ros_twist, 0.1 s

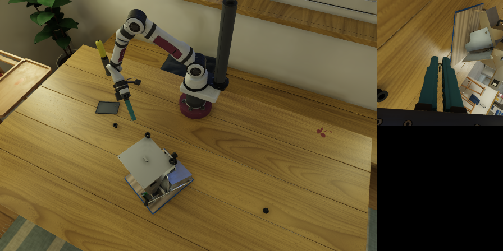R 251 -209 95, 51 59 -63, 33 54 77, 6. Camera 768 315 1054, -51 -23 -83, -41 91 -1

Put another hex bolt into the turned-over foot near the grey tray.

twist: {linear: {x: 0.028, y: 0.002, z: 0.027}, angular: {x: 0.45, y: 0.13, z: -0.50}}
gripper: {position: 0.000}
